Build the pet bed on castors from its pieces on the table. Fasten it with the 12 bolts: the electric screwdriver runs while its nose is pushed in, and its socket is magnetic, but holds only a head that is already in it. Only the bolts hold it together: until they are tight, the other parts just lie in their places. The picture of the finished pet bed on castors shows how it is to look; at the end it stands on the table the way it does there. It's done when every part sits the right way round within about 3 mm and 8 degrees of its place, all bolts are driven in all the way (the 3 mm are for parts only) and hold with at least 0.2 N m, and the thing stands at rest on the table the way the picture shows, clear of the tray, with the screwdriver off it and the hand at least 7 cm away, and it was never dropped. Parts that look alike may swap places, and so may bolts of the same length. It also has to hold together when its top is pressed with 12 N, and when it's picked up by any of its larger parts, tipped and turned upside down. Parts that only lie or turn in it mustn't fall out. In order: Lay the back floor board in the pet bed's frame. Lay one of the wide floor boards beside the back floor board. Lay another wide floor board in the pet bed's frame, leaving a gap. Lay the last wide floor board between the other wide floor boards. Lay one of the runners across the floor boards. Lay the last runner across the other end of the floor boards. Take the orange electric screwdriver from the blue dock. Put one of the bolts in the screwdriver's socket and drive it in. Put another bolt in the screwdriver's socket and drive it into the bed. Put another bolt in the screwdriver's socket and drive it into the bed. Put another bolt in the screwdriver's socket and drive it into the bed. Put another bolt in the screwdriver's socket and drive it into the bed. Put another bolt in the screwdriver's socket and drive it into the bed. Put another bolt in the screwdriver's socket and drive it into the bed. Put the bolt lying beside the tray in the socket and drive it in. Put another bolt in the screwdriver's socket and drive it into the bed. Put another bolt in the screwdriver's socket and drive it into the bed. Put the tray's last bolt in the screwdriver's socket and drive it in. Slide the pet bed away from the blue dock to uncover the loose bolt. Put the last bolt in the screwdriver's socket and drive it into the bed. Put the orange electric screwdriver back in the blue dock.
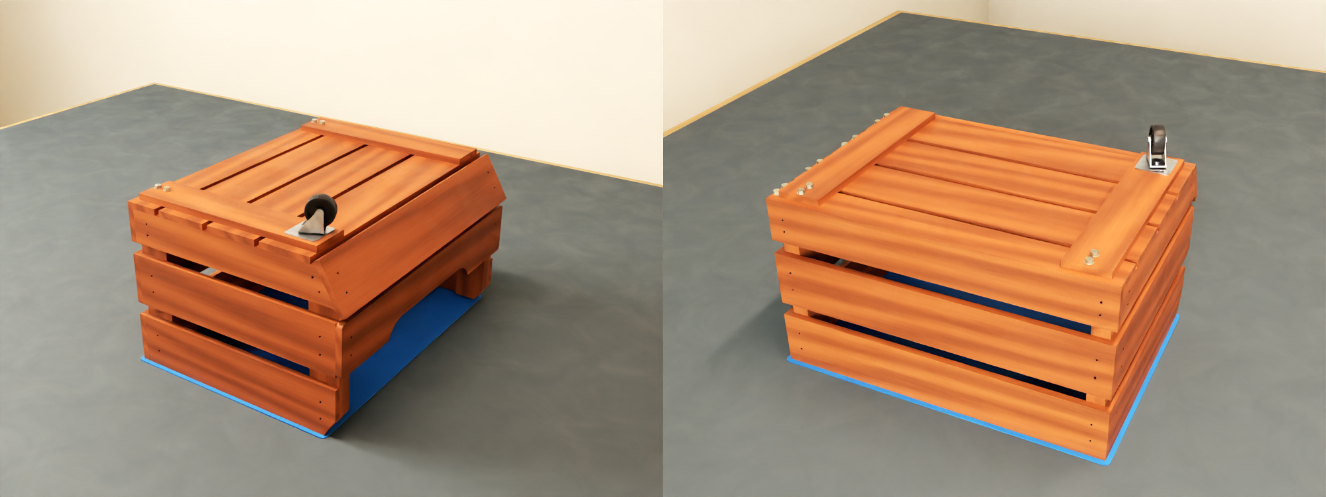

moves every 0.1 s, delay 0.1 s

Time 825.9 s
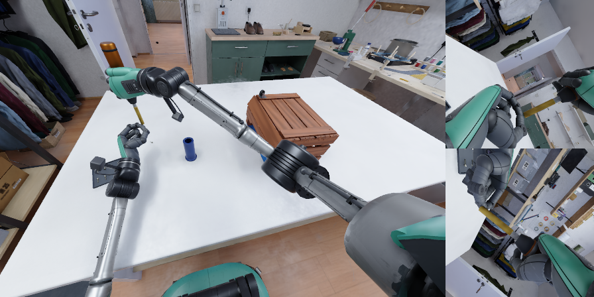C547 R427554362453513587414516451000t535563603i520537568m505536568r491532564l478530562e540569296 L435586348550475583585496448000t518460606i520450607m507455563r490457556l478458551e444607214 E486537

L502499500
L501499501t500495497
L499499501
hold
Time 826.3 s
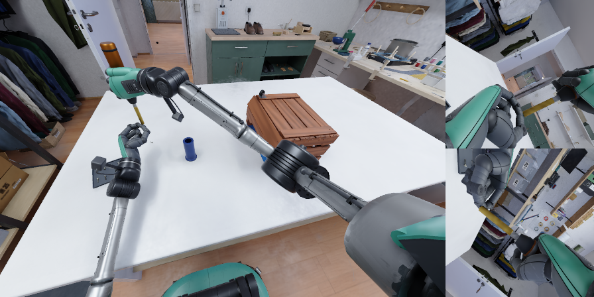C547 R427554362453513587414516451000t535563603i520537568m505536568r491532564l478530562e540569296 L435586349550475583585496448000t518460606i520450607m507455563r490457556l478458551e444607214 E486537

L499499499
L500498499
hold
hold
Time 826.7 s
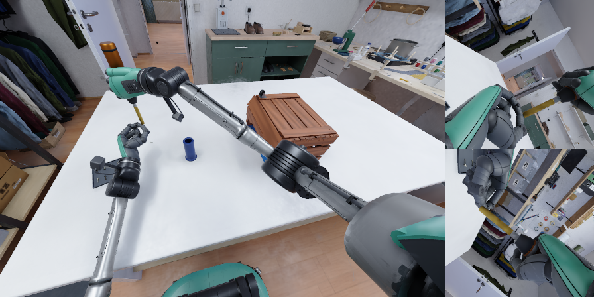C547 R427554362453513587414516451000t535563603i520537568m505536568r491532564l478530562e540569296 L435585348550475583585496448000t518460606i520450607m507455563r490457556l478458551e444607214 E486537

R500499499 L501499499
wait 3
Rr499511488
hold
hold
L500500500500500501500t501492496i501507496
L500502500499500501500t501491495i501508495
Rm500510490 L499504500498500502500
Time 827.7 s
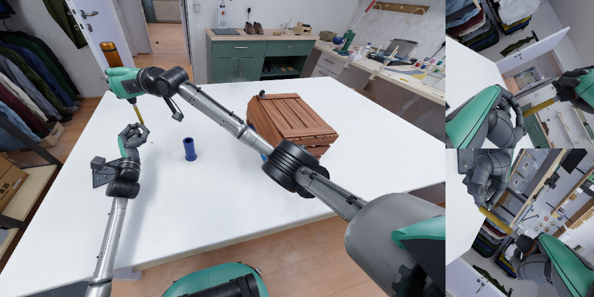C547 R427554362453513587414516451000t535563603i520537568m505536568r491532564l478530562e540569296 L435586348550476583585496448000t518459606i519450607m507455563r490457556l478458551e444607214 E486537

L499505500498500503500t501490495
L500505499499500503500
L500505499499500503500
L500504499499500503500
